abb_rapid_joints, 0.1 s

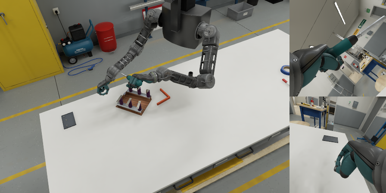R joints 20 22 -19 85 -3 -62 71, 656 -302 109, 29 20 -94, 72 -69 7, 0, tips 18 39 105, 19 52 108, 6 44 66, -10 42 59. L joints 44 24 -23 95 21 -31 -3, 751 163 514, 87 -9 -48, -40 42 -81, 0, tips 36 -63 103, 20 -36 70, 5 -34 70, -9 -32 64. Torso joints 425. Base. Camera 1291 848 1340, -48 -51 -71, -66 74 -8
T_ROB_R: MoveAbsJ [20.2,21.8,-19.0,84.7,-2.5,-61.7,70.9], vmax, fine, tool0;
T_ROB_R: g_MoveTo 0.0;
T_ROB_R: Set_thumb [18.0,39.2,105.5];
T_ROB_R: Set_index [19.1,51.7,107.8];
T_ROB_R: Set_middle [6.4,44.4,66.3];
T_ROB_R: Set_ring [-9.7,41.6,59.4];
T_ROB_L: MoveAbsJ [44.2,23.5,-23.3,95.0,21.2,-30.9,-3.0], vmax, fine, tool0;
T_ROB_L: g_MoveTo 0.0;
T_ROB_L: Set_thumb [35.9,-63.2,103.1];
T_ROB_L: Set_index [19.8,-35.7,70.3];
T_ROB_L: Set_middle [5.4,-34.5,69.8];
T_ROB_L: Set_ring [-9.2,-31.7,63.8];
Set_torso [425.0];
Set_base [0.0,0.0,0.0];

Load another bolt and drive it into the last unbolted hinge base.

T_ROB_R: MoveAbsJ [22.1,20.1,-20.4,82.7,-2.7,-61.0,69.8], vmax, fine, tool0;
T_ROB_R: g_MoveTo 0.1;
T_ROB_R: Set_thumb [18.3,41.9,103.8];
T_ROB_R: Set_index [19.9,49.6,106.2];
T_ROB_R: Set_middle [6.4,44.5,66.3];
T_ROB_L: MoveAbsJ [44.6,23.5,-23.3,94.8,21.5,-31.2,-2.9], vmax, fine, tool0;
T_ROB_L: Set_thumb [34.6,-65.4,102.0];
T_ROB_L: Set_index [21.7,-43.8,57.4];
T_ROB_L: Set_middle [5.1,-45.4,58.8];
T_ROB_L: Set_ring [-9.3,-40.8,52.8];
Set_base [0.2,0.7,-1.6];
